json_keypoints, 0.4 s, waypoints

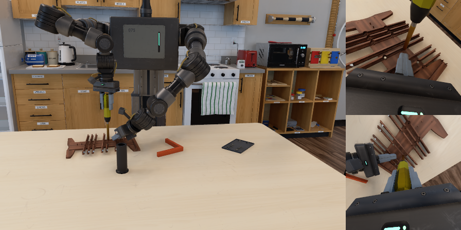R 393 -140 175, 0 0 -100, -30 -96 0, 29. L 420 -103 36, -41 -71 -57, -86 51 -1, 0. Base. Camera 1677 187 503, -96 -2 -27, -3 100 2
{"right": {"points": [393.2, -140.3, 294.7, 400.6, -116.9, 174.7, 386.2, -163.4, 174.7]}, "left": {"points": [469.6, -17.6, 103.7, 411.4, -98.0, 35.5, 428.6, -108.1, 35.6]}, "base": [0.0, 0.0, 0.000]}

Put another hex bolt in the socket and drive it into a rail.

{"right": {"points": [393.9, -140.6, 291.7, 397.1, -130.9, 171.7, 391.2, -150.0, 171.7]}, "left": {"points": [469.8, -17.3, 101.4, 411.7, -97.1, 32.4, 429.0, -107.2, 32.5]}, "base": [-0.2, 0.0, 0.000]}
